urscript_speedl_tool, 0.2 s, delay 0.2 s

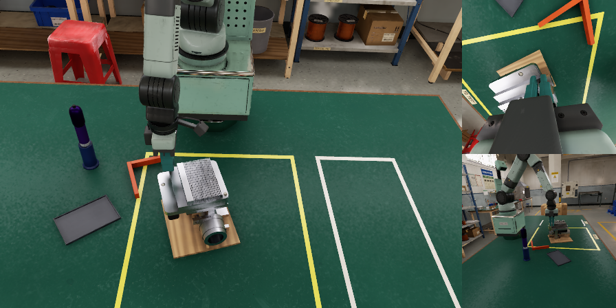R -124 710 686, 1 100 0, -3 0 100, 8. Camera 869, 3 70 72, 100 -5 0

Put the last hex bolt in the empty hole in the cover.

speedl(in_tool([0.000, 0.000, 0.000, 0.00, 0.00, 0.00]), a=5)
rq_move(239)
